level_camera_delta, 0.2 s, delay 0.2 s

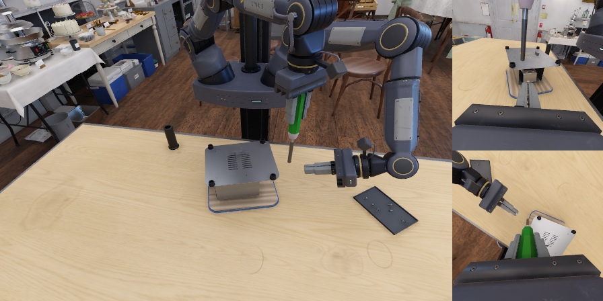R 144 330 485, -1 100 0, -86 -1 -51, 27. L 203 525 486, -93 26 25, 26 0 97, 2. Camera 657, -6 66 75, 100 8 0

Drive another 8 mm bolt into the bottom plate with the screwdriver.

R551497501500488499473 L500500500500500500498
